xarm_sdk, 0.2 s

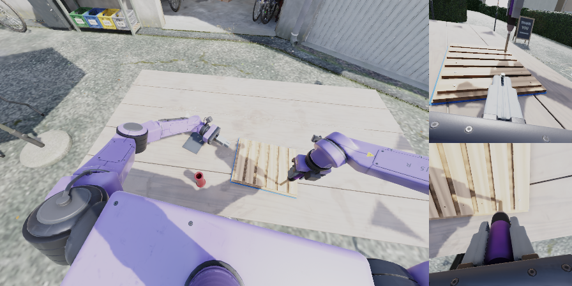R 355 -253 927, 0 0 -100, 7 -100 0, 30. L 484 32 835, -34 -93 -12, -94 35 0, 2. Base. Camera 115 16 1468, 49 11 -86, 22 -97 0
right.set_servo_cartesian([355.3, -253.0, 927.5, 180.0, 0.1, 4.0])
right.set_gripper_position(273)
left.set_servo_cartesian([483.5, 32.2, 835.4, -178.7, -83.1, -111.5])
left.set_gripper_position(16)
base.move(0.0, 0.0, 0.0)

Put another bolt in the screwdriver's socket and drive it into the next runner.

right.set_servo_cartesian([355.7, -254.0, 923.4, 179.9, 0.1, 4.0])
right.set_gripper_position(188)
left.set_servo_cartesian([484.2, 31.9, 835.1, -179.1, -83.0, -111.2])
left.set_gripper_position(0)
base.move(0.0, 0.1, 0.0)
